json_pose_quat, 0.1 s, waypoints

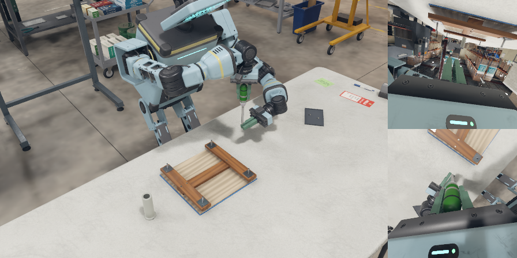R 480 25 304, 0 0 -100, -73 -68 0, 31. L 482 37 134, -12 -97 -21, 99 -12 0, 5. Base. Camera 1406 -919 1122, -65 47 -60, 61 79 -4
{"right": {"position": [0.480, 0.025, 0.304], "rotation": [0.002, -0.917, 0.399, 0.000], "gripper": 0.031}, "left": {"position": [0.482, 0.037, 0.134], "rotation": [0.416, 0.582, 0.515, -0.472], "gripper": 0.005}, "base": [0.000, 0.000, 0.000]}

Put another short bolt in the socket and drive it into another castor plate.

{"right": {"position": [0.502, -0.024, 0.304], "rotation": [0.002, -0.935, 0.356, 0.000], "gripper": 0.000}, "left": {"position": [0.488, 0.096, 0.139], "rotation": [0.442, 0.645, 0.468, -0.413], "gripper": 0.009}}
